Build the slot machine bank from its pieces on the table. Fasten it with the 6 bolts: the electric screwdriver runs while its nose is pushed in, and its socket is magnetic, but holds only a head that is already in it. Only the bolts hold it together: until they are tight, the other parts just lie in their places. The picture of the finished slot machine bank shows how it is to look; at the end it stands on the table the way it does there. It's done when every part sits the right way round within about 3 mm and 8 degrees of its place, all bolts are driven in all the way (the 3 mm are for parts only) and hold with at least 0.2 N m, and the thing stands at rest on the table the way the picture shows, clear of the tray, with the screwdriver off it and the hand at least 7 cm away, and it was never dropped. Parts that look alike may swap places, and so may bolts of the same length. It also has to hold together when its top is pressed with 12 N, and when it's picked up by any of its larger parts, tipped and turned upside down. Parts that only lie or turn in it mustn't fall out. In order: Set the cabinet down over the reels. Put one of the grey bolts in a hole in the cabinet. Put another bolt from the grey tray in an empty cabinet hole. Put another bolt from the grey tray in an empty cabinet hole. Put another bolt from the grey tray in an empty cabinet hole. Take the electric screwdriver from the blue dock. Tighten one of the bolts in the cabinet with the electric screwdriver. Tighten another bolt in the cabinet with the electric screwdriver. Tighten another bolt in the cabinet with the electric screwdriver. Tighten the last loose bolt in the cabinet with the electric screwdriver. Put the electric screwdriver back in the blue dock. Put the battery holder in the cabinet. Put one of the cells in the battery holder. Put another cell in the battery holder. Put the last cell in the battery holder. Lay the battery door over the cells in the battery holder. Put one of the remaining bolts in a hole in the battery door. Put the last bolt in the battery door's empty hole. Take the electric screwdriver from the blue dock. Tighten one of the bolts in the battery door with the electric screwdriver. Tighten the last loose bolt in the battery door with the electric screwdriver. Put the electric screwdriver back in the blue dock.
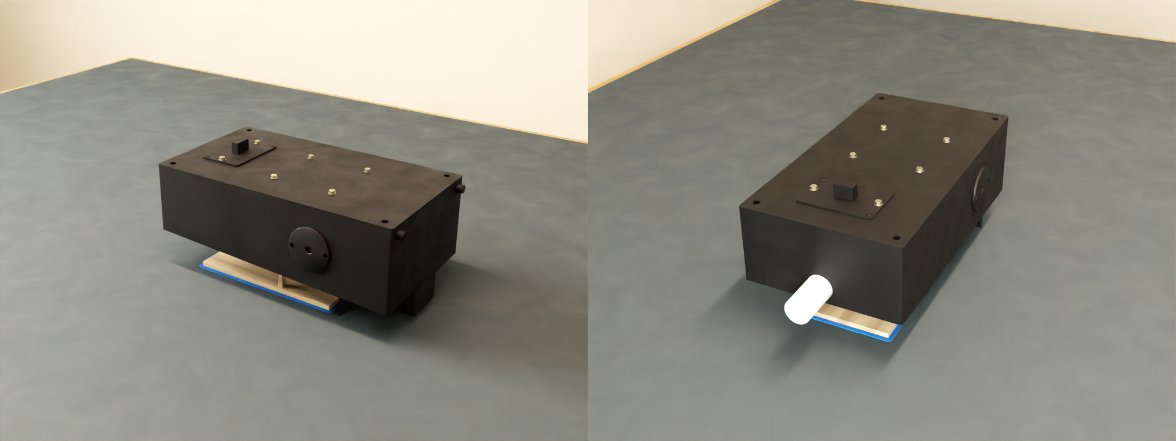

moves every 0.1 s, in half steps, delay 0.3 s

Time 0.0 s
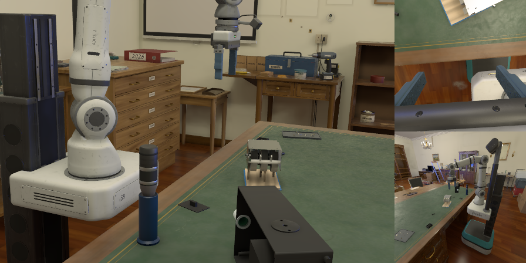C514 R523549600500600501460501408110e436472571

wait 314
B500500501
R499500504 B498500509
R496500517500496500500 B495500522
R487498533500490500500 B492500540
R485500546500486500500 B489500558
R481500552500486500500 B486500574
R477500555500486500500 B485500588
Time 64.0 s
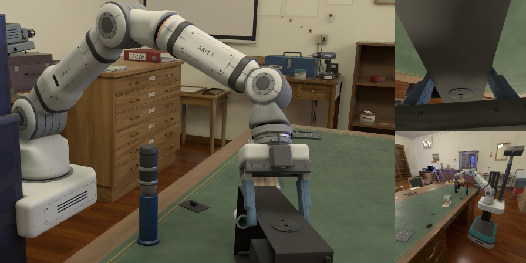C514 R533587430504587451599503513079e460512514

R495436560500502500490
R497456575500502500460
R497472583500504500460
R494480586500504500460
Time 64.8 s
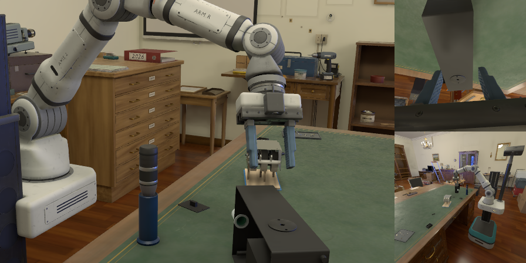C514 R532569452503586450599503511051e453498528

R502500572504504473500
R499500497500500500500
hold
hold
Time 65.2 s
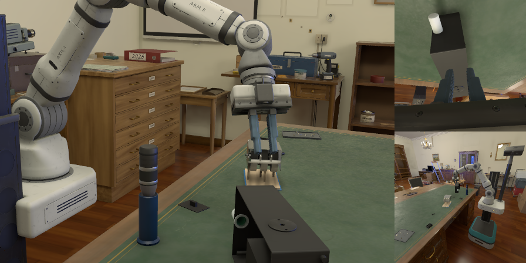C514 R533568471509586450600493507015e448490538

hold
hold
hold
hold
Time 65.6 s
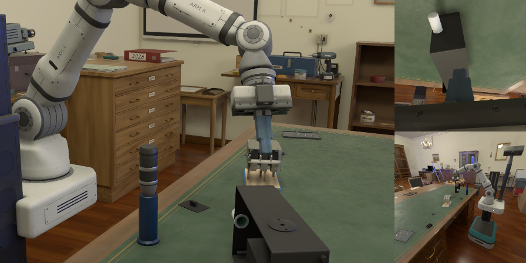C514 R532568469507586450600496507000e448490538

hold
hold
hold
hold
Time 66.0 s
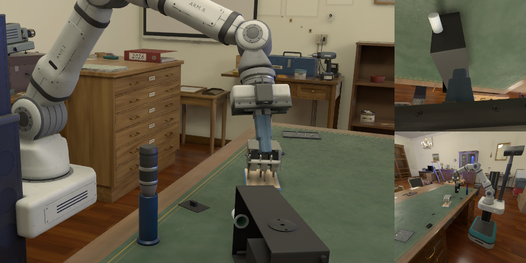C514 R532568468507586450600496508000e448490538

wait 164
R500500493
R501498477
R501498460499500502515
R502498443
R503498439501498503532
R502498443
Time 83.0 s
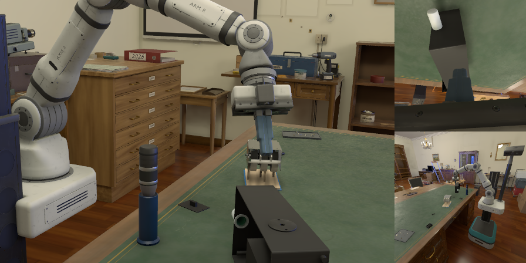C514 R532568464507586450600496508000e449492535

R501496450499498502535
R501496450499498502500
R501496450498496503534
R502496451
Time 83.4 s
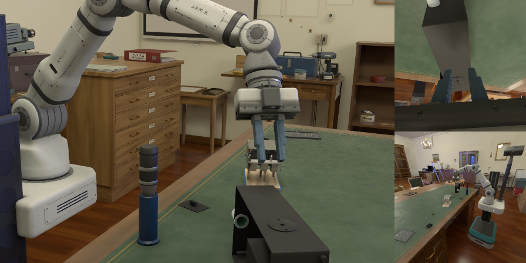C514 R533568452506586450600498509034e452496529

R503496453501498503534
R502498451501498503500
R501500450498498503533
R501500450498498503500
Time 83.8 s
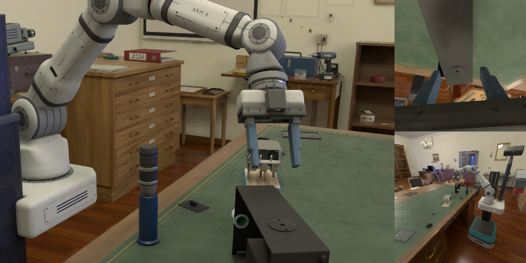C514 R533567441505586450599500511070e454501523

R500506447499498502523
R504514442
R505518450500498500500
R505520467
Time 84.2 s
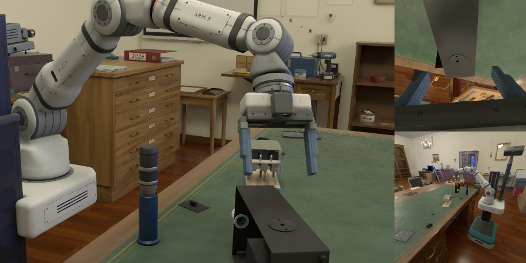C514 R533567430504586450599502512106e457507516

R503516485
hold
hold
hold
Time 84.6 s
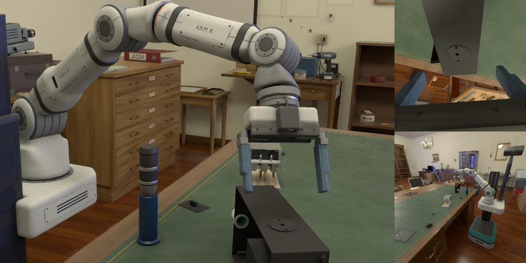C514 R533571422505586450599502513110e459514511

hold
R500500500
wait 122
R501502503
R498510506
R495522514
R494538523
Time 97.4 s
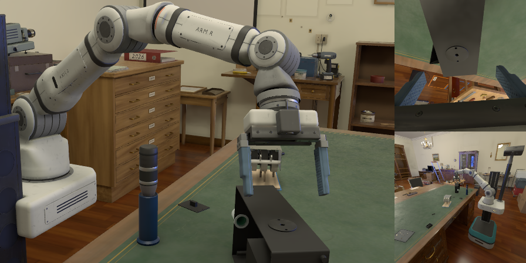C514 R533571422505586450599502513110e459514511

R494548530502502501500
R495550525
R496542519
R498532513
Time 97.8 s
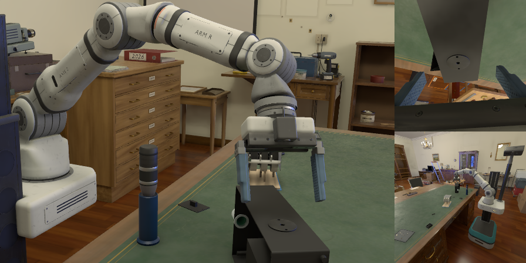C514 R532576425505586450599502513110e458512513

R499520509
R499512504
R499506502
hold
